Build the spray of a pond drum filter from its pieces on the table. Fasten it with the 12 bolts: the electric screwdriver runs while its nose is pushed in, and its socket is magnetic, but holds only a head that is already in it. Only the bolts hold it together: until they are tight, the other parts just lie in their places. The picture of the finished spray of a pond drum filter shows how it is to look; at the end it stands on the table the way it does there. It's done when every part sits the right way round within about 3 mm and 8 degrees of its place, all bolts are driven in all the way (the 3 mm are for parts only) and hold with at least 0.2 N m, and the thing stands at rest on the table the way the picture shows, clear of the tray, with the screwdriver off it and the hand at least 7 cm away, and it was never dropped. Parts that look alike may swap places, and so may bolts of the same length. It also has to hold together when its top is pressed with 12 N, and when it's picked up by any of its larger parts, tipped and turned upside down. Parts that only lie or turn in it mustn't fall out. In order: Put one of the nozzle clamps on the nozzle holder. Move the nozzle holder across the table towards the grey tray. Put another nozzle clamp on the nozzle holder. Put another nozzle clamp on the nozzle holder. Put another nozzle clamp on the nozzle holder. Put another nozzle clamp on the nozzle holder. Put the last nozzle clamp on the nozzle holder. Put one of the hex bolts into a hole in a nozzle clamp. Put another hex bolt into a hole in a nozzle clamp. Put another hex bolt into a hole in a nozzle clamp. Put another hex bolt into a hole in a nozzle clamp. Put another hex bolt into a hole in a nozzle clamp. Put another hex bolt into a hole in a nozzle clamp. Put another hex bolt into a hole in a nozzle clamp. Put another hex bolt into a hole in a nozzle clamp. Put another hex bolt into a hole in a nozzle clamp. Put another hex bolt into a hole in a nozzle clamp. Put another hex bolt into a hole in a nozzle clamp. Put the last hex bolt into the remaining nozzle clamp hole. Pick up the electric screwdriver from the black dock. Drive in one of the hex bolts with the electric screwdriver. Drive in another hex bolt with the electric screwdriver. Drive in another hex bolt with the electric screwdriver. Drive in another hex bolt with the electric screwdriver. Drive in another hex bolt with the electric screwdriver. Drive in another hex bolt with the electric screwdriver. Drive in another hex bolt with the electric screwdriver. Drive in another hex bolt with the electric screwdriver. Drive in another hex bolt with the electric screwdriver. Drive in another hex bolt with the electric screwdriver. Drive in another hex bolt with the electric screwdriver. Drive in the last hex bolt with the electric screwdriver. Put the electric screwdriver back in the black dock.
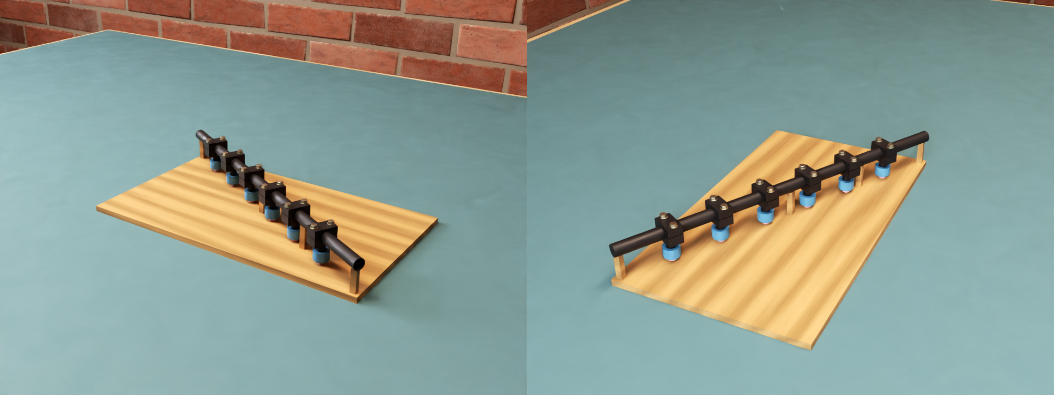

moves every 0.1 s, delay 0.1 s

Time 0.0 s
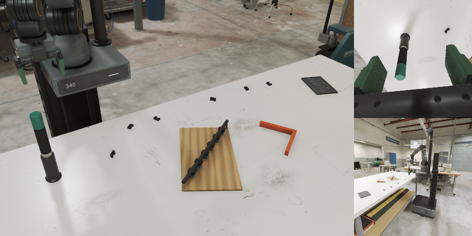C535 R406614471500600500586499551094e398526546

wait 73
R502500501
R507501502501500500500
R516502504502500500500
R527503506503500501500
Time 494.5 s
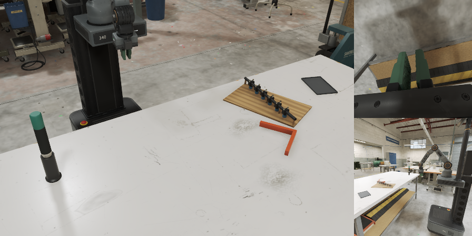C535 R445656598493598516591500542012e425542640

B514500500
R501501499 B523500503
R503500500500499500500 B531500507
R505500502 B539501509
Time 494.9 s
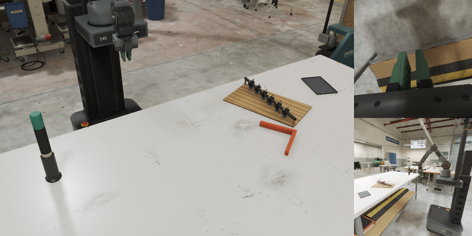C535 R446656592493598517591500540012e427542634

R505500502500499500500 B546501509
B552501508
R500500499 B557502507
B563502506
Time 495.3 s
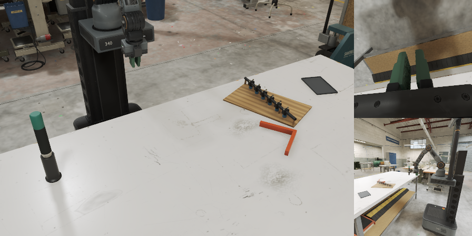C535 R458656576493598516591500542012e438542618

R499501499 B566502503
R497500499500501500500 B568502501
R497500499 B569502501
R499500499 B569502500
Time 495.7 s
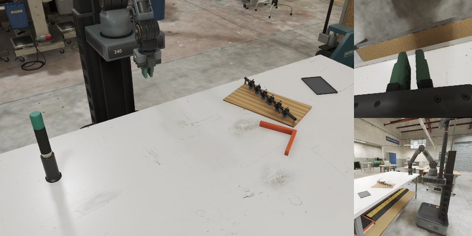C535 R473656552493598516590500543012e453542594

R499500499 B568501499
R498500499500501500500 B566501497
R498500499 B563501498
B558501498
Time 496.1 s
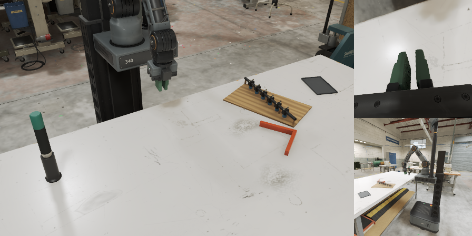C535 R488656526493598516591500542012e468542568

B552501498
R499500500 B546501497
B539501497
B531501497
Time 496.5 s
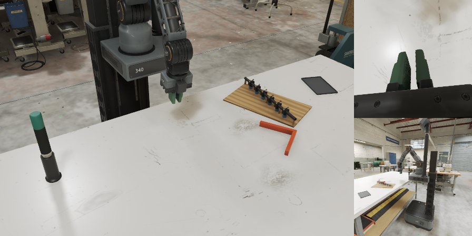C535 R500656506493598516591500542012e480542548

B523501498
B514501498
hold
R500499501
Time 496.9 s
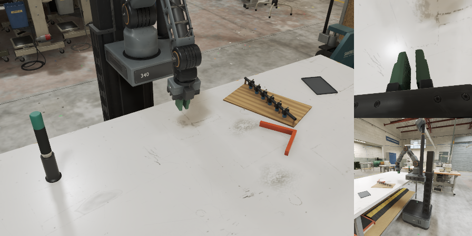C535 R505656496493598516591500542012e486542538

R501499502
R503500501500499500500
hold
hold
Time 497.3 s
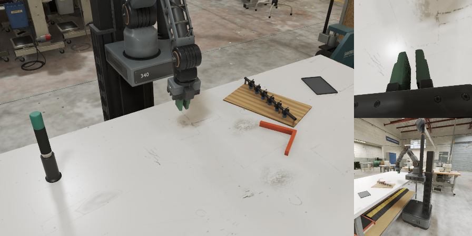C535 R506656496493598516591500542012e486542539

hold
hold
R499500500
hold
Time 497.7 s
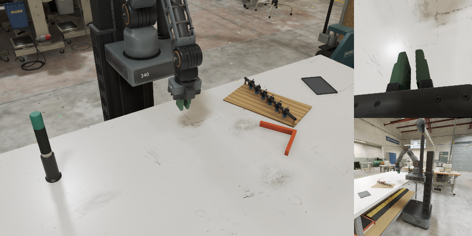C535 R506656497493598516591500543012e486542539

R500500500 B500500500
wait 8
R500500500500500500540
R499497497500499500540
R496493492500499500540
R490489484500497499540
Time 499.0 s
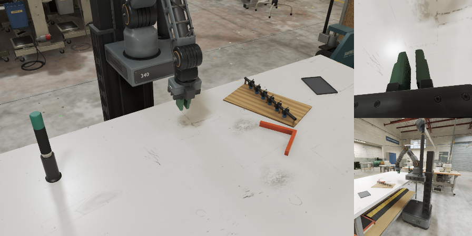C535 R506655496493598516590500543012e486542539

R483485476499495498540
R475482468499494499500
R469482464499493499500
R466484463499493499500
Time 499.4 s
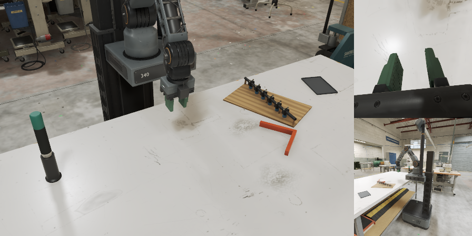C535 R499649486494599515587498549043e481542537

R465486465499493499500
R464486468499494500500
R463485470499494500500
R461484472499494500500
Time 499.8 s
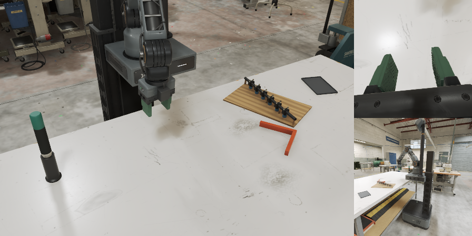C535 R484642471494599513582497558056e474544533

R461485474499494501500
R460486475499494501500
R458485476499494501500
R457485478500495501500
